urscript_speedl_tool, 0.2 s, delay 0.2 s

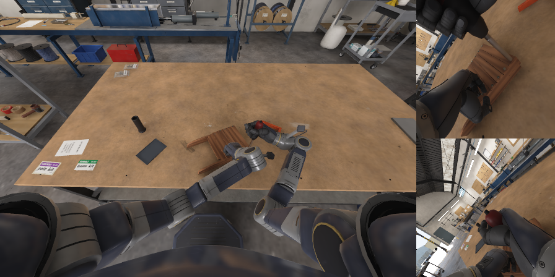R 151 472 366, -97 1 -23, -23 -5 97, 0, tips 34 65 102, 20 39 66, 5 38 67, -10 33 62, -22 32 60. L 121 638 327, -17 99 -2, 15 0 -99, 1, tips 18 -35 107, 19 -59 108, 6 -44 74, -10 -40 66, -22 -39 60. Base. Head 0 55. Camera 698, 0 82 57, 100 0 0

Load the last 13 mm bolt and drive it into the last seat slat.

speedl(in_tool([-0.002, 0.001, 0.004, 0.00, 0.00, 0.00]), a=5) # right
rq_move(255) # right
set_thumb([0.000, 0.000, 0.000]) # right
set_index([0.000, 0.000, 0.000]) # right
set_middle([0.000, 0.000, 0.000]) # right
set_ring([0.000, 0.000, 0.000]) # right
set_little([0.000, 0.000, 0.000]) # right
speedl(in_tool([0.000, 0.000, 0.000, 0.00, 0.00, 0.00]), a=5) # left
rq_move(251) # left
set_thumb([0.000, 0.000, 0.000]) # left
set_index([0.000, 0.000, 0.000]) # left
set_middle([0.000, 0.000, 0.000]) # left
set_ring([0.000, 0.000, 0.000]) # left
set_little([0.000, 0.000, 0.000]) # left
set_base([0.000, 0.000, 0.00])
set_head([0.00, 0.00])
